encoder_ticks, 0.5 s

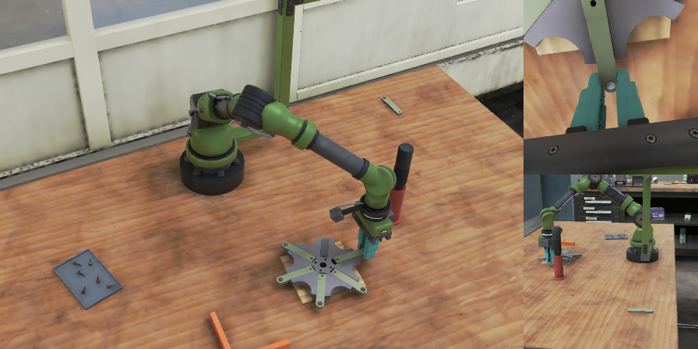R joints 7 51 49 91 -62 69 -50, 426 204 37, 0 0 -100, -100 7 0, 17. Camera 1294 -541 1290, -65 35 -68, 45 89 3
2128,2627,2608,3081,1338,2838,1480,17

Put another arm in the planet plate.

2105,2632,2588,3073,1322,2856,1478,0
